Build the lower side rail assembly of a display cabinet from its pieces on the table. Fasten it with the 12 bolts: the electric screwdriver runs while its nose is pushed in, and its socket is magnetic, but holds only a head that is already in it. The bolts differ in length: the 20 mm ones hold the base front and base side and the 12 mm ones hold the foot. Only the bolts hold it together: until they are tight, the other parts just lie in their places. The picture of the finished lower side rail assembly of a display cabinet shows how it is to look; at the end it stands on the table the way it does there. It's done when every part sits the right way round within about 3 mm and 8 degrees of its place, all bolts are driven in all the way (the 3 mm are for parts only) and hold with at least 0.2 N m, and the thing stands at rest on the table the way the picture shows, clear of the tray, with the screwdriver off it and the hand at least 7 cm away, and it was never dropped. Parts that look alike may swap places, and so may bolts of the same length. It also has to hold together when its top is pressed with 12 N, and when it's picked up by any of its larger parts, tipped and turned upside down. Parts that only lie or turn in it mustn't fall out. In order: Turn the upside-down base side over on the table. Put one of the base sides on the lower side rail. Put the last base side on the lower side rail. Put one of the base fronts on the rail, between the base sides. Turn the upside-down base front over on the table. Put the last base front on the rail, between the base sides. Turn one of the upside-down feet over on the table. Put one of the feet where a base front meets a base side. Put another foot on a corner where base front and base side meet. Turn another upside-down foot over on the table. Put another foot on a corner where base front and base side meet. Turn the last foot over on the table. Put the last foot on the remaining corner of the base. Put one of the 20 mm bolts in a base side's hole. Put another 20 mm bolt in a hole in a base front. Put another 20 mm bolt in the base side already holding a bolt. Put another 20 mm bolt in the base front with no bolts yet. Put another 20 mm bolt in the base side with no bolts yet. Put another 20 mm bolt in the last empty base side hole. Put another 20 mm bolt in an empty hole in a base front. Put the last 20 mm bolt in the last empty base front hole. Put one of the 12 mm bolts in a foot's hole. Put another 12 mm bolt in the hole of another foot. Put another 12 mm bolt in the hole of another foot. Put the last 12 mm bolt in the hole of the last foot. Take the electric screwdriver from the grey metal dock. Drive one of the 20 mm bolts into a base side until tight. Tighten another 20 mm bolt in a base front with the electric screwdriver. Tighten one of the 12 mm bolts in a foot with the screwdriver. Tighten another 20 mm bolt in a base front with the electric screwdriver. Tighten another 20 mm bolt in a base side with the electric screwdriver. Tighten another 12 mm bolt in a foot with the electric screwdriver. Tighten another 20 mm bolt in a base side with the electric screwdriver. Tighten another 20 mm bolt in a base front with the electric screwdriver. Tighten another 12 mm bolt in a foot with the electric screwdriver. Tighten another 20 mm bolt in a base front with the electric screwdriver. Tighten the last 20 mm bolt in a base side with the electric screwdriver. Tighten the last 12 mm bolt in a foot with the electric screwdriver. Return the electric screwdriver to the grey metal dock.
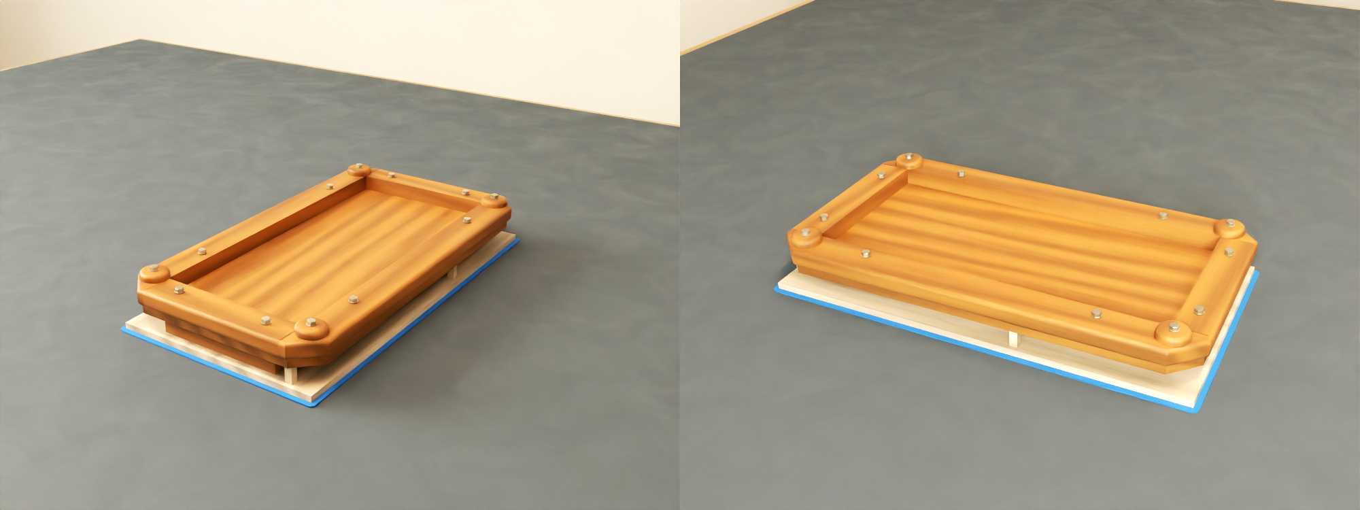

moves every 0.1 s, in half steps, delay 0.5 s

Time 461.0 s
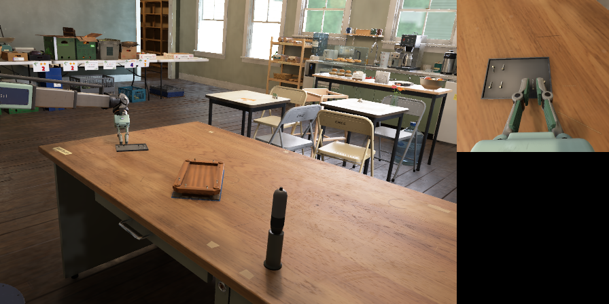C518 R381638694526569432407499464013e357594711

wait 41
R501502498
R501508498500502500500
R501512496
R500514497
R501512498500502500500
R500508500
R500506500500502500487
R500502500
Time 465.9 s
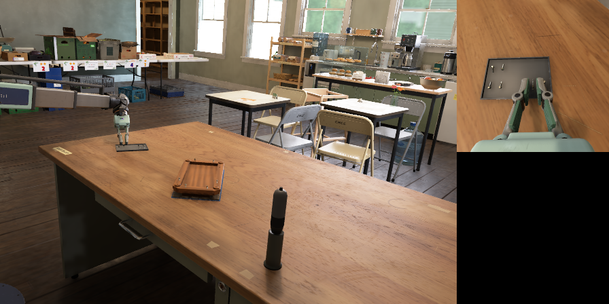C518 R381639693525569432407499464013e357595711

hold
hold
hold
hold
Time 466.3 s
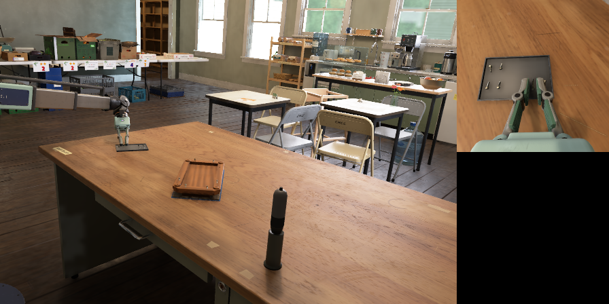C518 R382640693525569432406499465013e358596711

hold
hold
hold
hold
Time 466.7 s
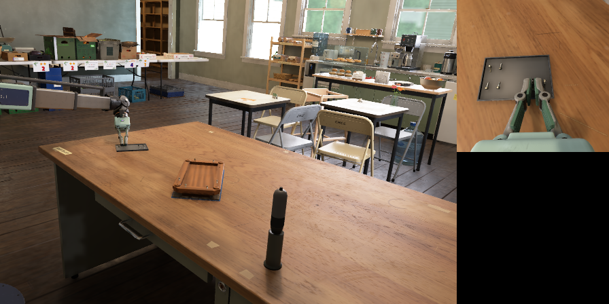C518 R382640693524569432406499465006e358597711

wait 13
R500498500
R500492500
R500484500
R505478496502502501500
R519474484508510503500
R538472471514518505500
R561468452524530507500
R580466439531538508500
R594468429537546504500
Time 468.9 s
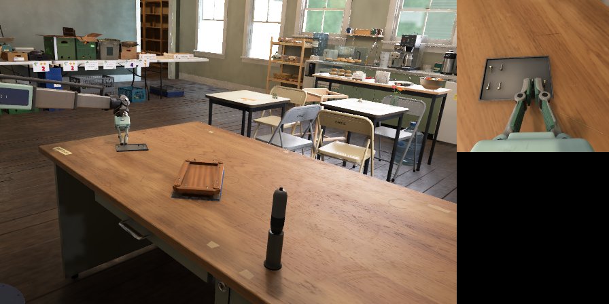C518 R382638693524569432406499466006e358595710

R601470427539548503500
R604474426540550499500
R606476426540550499500
R609480425541552494500
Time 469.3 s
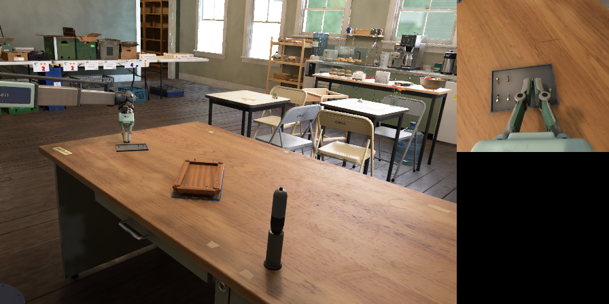C518 R391633686511578439402499481006e370587702

R612482425540552492500
R612482428540550489500
R612482428539550486500
R614480426539550483500
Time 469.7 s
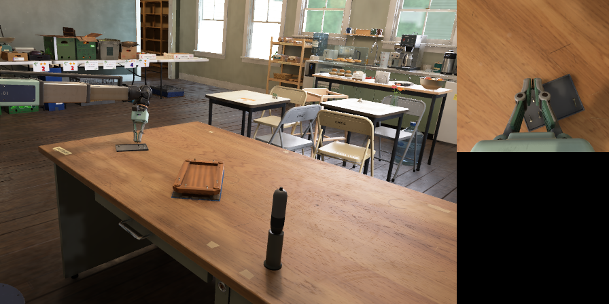C518 R408629674496590457400500509006e392577683

R615480424535552481500
R614480422535552478500
R614482422533550477500
R611482422531550473500
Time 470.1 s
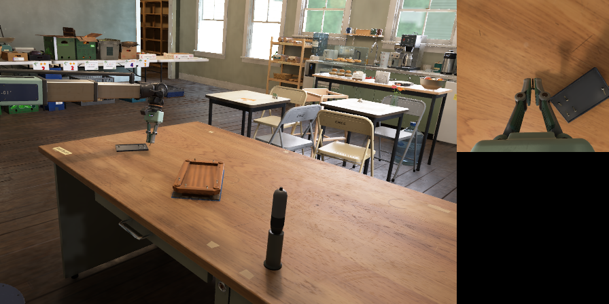C518 R424627664492597477406500533006e411570661

R611480422531550470500
R610478424528552468500
R612478425526550467500
R615482424523550465500
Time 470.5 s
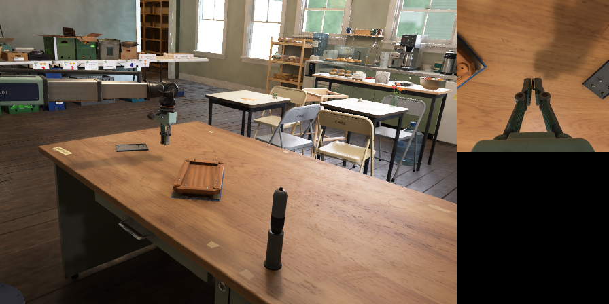C518 R442623653499600498419500558006e423566640

R614490422521550463500
R613502420517550463500
R609514422515550462500
R606524423512550462500
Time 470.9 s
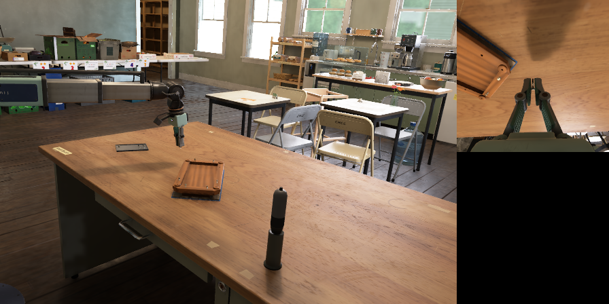C518 R460620641517598512438501579006e429564622

R602532425509548463500
R588536435506540467500
R569538448504530473500
R542536468502520484500
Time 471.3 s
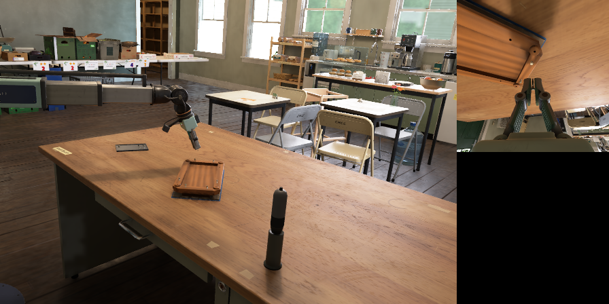C518 R479620628539591515463501593006e434567610

R523530485
R508520496
hold
R500504500
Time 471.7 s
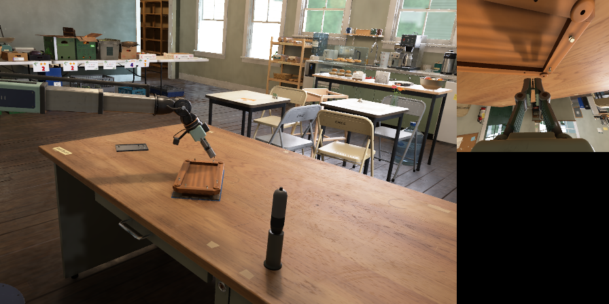C518 R495626617559581507487501599006e438576604

hold
hold
hold
hold
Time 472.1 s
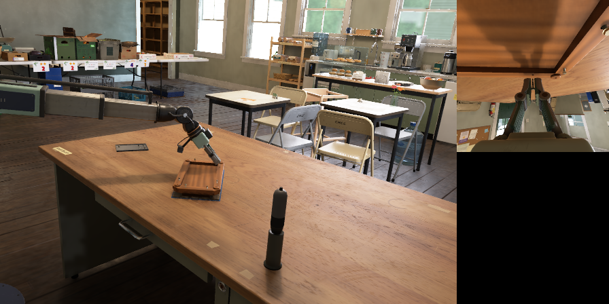C518 R497629616561579505490501600006e439581604

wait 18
R500502500
R502506501
R502508501501500498500
R502508501
R500506500
R500508500
R500510500
R500512500
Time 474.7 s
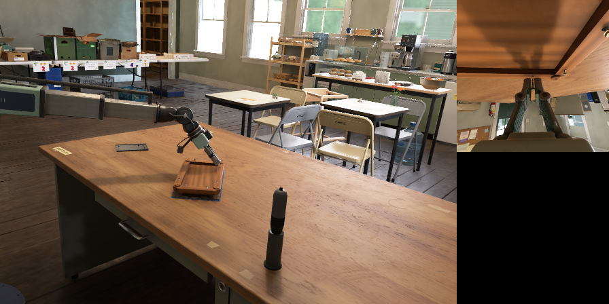C518 R497630616561579505490501600006e439582604

R500510500
R500508500500500500514
R500504500500500500503
hold
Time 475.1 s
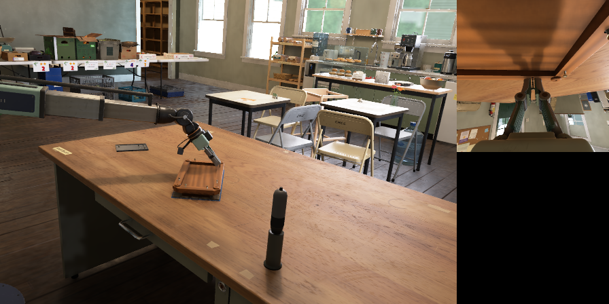C518 R497631616561579505490501600006e439583604

hold
hold
hold
hold
